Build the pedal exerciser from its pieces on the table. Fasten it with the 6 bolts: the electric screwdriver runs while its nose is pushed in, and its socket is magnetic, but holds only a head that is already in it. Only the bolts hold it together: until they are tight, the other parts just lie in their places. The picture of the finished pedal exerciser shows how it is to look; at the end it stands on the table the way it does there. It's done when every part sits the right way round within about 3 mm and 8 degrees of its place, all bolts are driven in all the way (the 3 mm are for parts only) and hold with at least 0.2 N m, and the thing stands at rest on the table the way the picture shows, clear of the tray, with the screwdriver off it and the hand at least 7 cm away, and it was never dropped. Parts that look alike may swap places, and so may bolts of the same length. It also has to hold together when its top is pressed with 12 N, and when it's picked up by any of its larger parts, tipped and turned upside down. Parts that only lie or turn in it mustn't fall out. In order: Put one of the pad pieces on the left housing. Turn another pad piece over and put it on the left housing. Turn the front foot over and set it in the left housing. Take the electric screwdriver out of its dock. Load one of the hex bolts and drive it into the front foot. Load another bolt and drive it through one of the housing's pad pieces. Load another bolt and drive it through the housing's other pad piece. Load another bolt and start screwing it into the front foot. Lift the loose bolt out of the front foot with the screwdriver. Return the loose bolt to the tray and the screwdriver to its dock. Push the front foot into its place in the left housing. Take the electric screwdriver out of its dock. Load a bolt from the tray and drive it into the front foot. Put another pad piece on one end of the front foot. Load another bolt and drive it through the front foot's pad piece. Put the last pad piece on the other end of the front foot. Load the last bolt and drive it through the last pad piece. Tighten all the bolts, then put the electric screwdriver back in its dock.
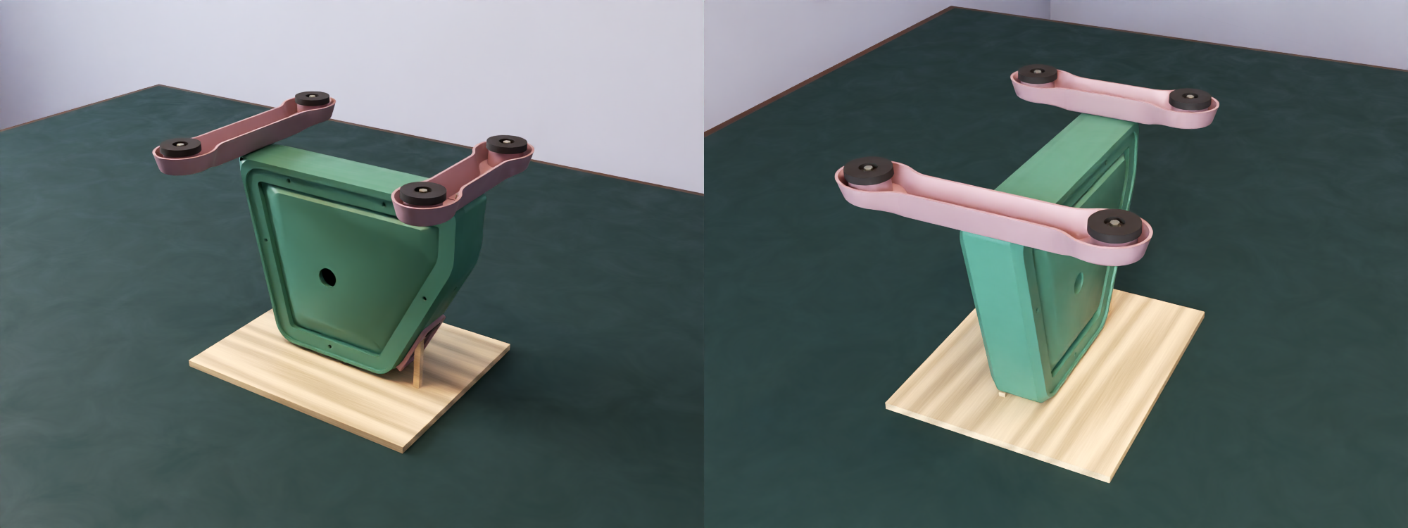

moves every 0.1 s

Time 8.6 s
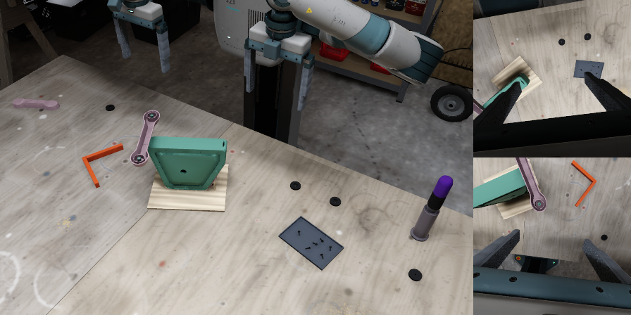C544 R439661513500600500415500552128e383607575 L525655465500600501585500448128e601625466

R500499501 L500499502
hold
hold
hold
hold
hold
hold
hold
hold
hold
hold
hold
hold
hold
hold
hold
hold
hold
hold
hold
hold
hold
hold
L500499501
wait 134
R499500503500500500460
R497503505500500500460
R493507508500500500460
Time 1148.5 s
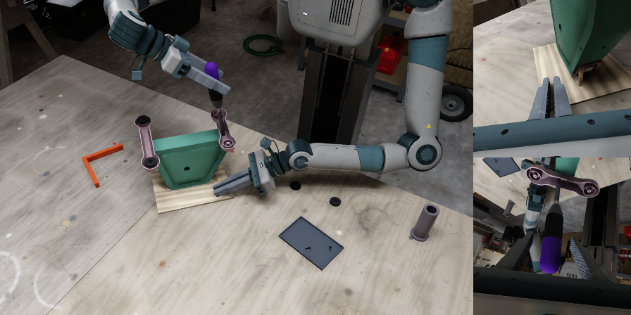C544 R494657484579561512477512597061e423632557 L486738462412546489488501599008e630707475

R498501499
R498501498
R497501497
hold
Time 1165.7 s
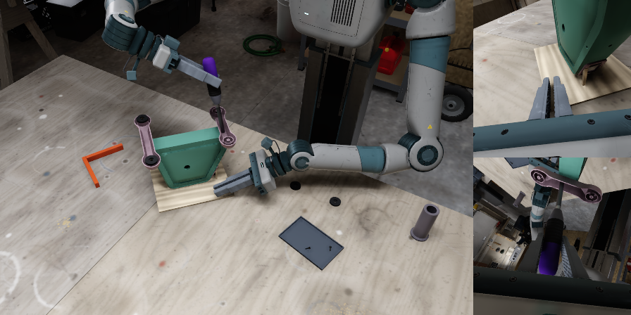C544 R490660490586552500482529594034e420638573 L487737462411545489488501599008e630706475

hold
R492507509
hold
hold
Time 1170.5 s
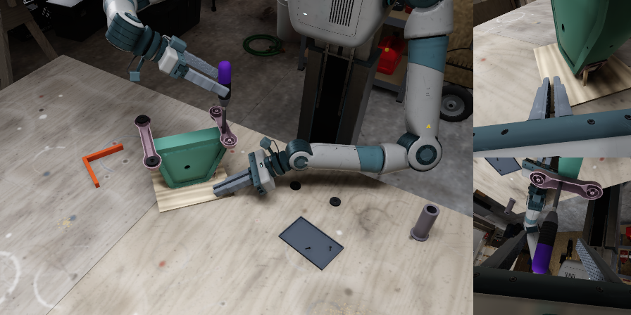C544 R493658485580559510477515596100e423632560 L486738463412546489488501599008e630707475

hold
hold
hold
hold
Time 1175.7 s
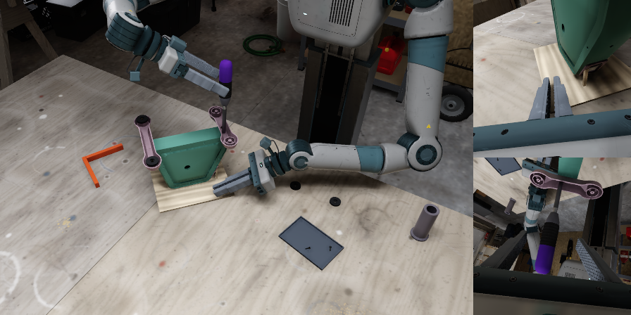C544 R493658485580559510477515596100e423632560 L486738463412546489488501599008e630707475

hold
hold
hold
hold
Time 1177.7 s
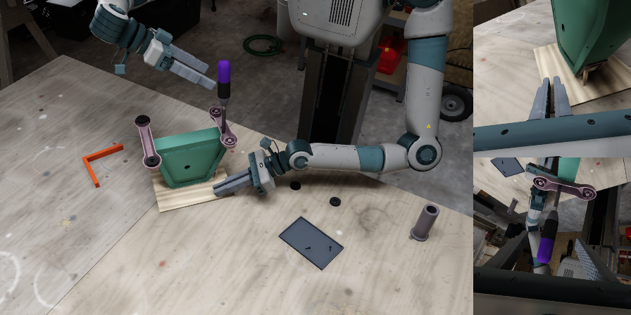C544 R484652484580559509477516596079e422630561 L486738463412546489488501599008e630707475

R480494494491501503460
R485502493486502505460
R489508492482502507460
R493511491479502508475
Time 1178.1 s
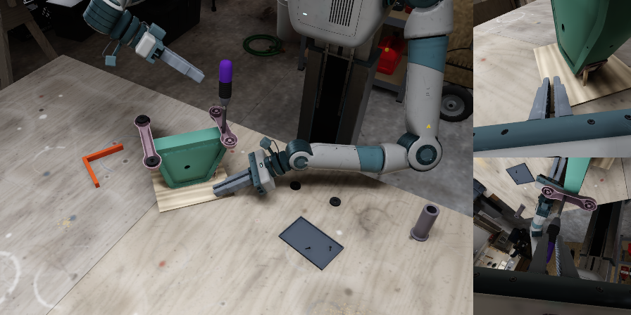C544 R480652483578563500478527594015e421629564 L486738463412546489488501599008e630707475

R494513491477503509500e494503529
R495513490477503509500
R495514491477503510500
R495514491477502510500
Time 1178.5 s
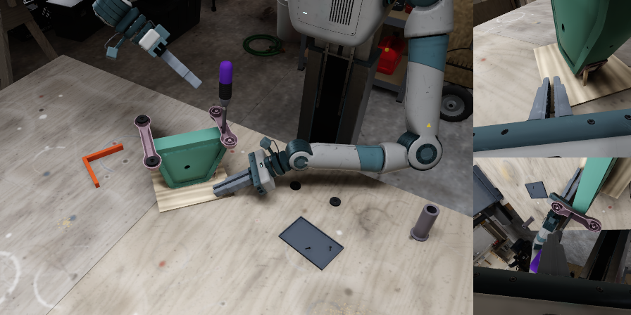C544 R478657480570569480476549584000e419630573 L486738463412546489488501599008e630706475

R494514491477502510500
R494513491477503510500
R494513491477503510500
R494512491477503511500
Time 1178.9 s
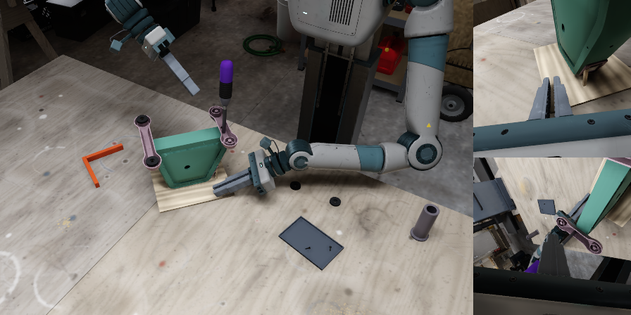C544 R476661477562568461472566570000e418633583 L486738463412546489488501599008e630706475

R494512491478502511500
R494512490478503511500
R494512490478503511500
R494512490478503512500e501507529
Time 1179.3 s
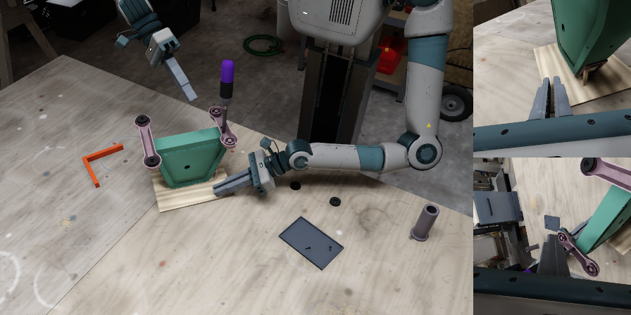C544 R475664475553564445466576556000e418636592 L486738463412546489488501599008e630706475

R494511491478503512500
R494510491478503512500
R494510492478503512500
R494510492478503513500
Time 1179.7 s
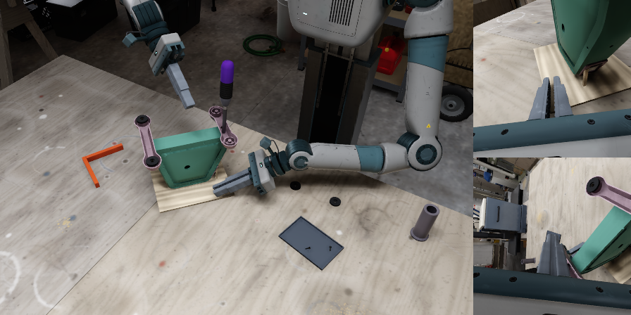C544 R472668472542554427456582536000e419639600 L486738463412546489488501599008e630707475

R495510492479504513500
R496510492480504512500
R498511492482504511500
R502512493485503509500
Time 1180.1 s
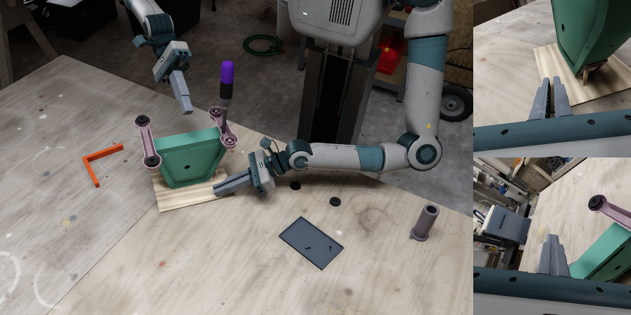C544 R471670470534544417447582521000e421644606 L486738463412546489488501599008e630707475

R505513493488502507500
R508515494
R510516495496501502500
R511517495
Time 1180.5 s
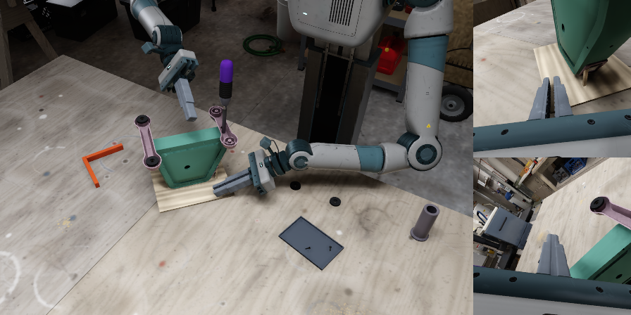C544 R473675469530536412443581514000e423651607 L486738463412546489488501599008e630707475

R512517494
R512517494
R512517494
R511516494
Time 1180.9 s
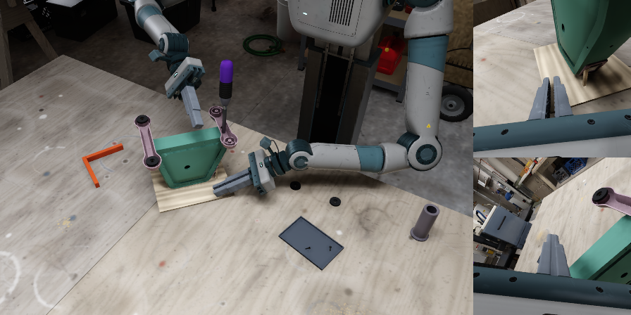C544 R477679467530536411442581513000e426657605 L486738463412546489488501599008e630707475

R511517494
R512517494
R512517495
R511515496
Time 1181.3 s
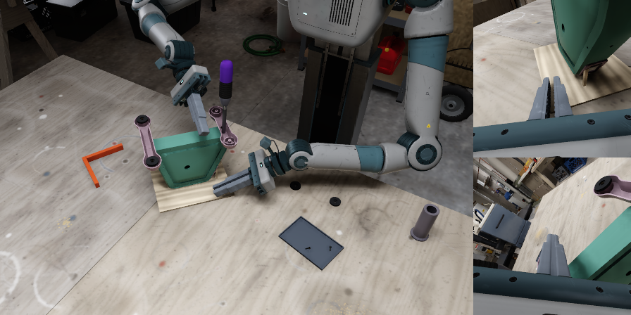C544 R482685466530536411442581513000e428663603 L486738463412546489488501599008e630707475

R509512496
R506509497
R504506497
hold
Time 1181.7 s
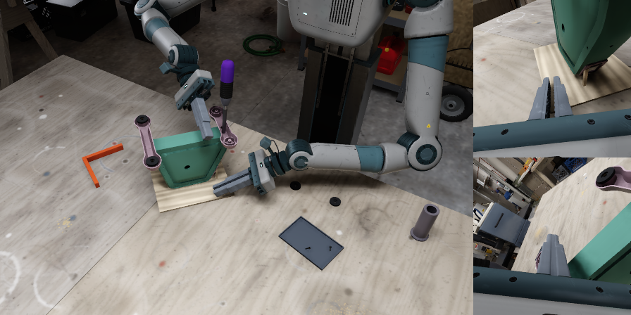C544 R484688465530536411442581513000e430667602 L486738463412546489488501599008e630707475

hold
hold
R499501499
hold
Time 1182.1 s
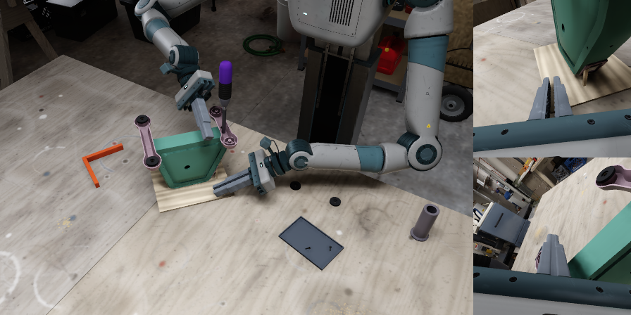C544 R484688465530536411442581514000e430667602 L486738463412546489488501599008e630707475

hold
hold
hold
hold
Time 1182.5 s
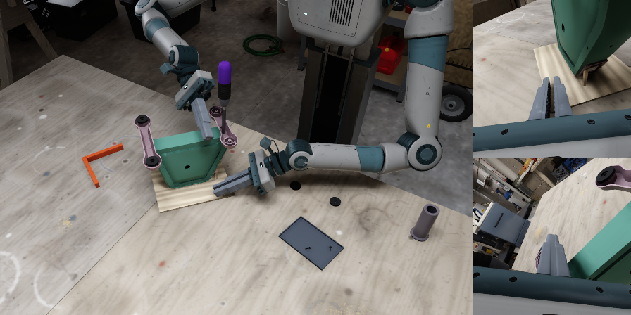C544 R484688465530536411442581514000e430667602 L486738463412546489488501599008e630707475

hold
hold
hold
hold
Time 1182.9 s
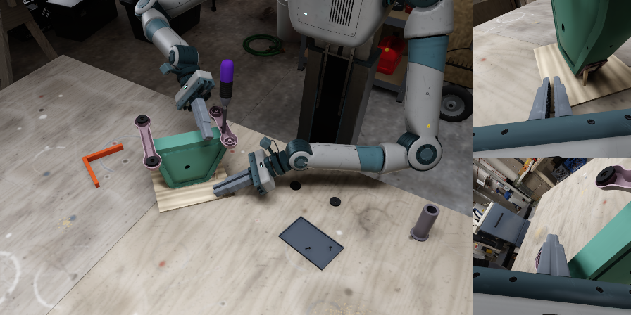C544 R484688465529536411442581514000e430667602 L486738463412546489488501599008e630707475

hold
hold
hold
hold
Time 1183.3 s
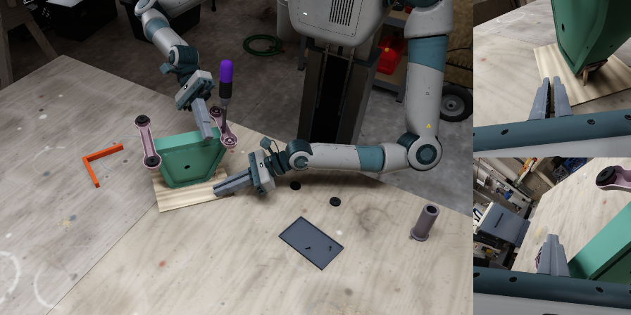C544 R484688465529536411442581514000e430667602 L486738463412546489488501599008e630707475

hold
hold
hold
hold
